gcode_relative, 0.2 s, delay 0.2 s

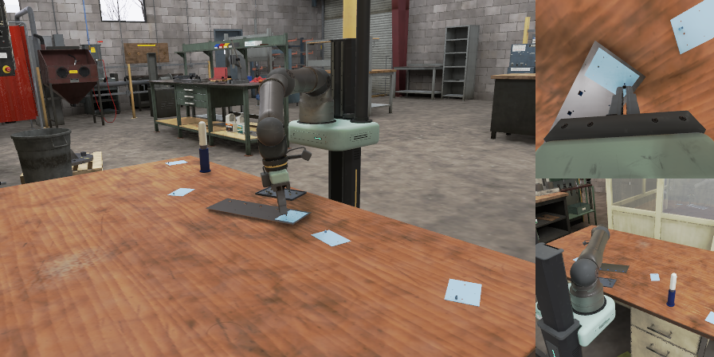R 589 447 799, -11 6 -99, 50 87 -1, 5. Base. Camera 1326 1376 1209, -58 -78 -26, -80 60 -3

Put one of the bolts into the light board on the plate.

G91 G1 X0.2 Y0.1 Z0.3 A0.0 B0.0 C0.0 S4.6
